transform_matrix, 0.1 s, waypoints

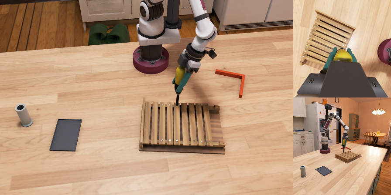R 316 54 153, 5 -34 -94, -99 -15 0, 34. Camera 1131 -171 995, -67 9 -74, 13 99 0
matrix: 0.143 -0.989 0.050 0.316 -0.928 -0.151 -0.340 0.054 0.343 0.002 -0.939 0.153; gripper: 0.034

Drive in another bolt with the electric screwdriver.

matrix: 0.149 -0.988 0.033 0.318 -0.926 -0.151 -0.347 0.054 0.348 0.021 -0.937 0.155; gripper: 0.024
